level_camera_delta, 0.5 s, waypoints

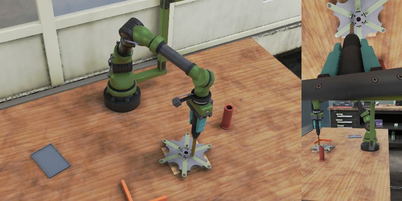R 195 1082 1049, 0 100 0, -45 0 89, 36. Camera 1290, 2 68 74, 100 -3 0

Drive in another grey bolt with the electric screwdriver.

R501504499500500500489
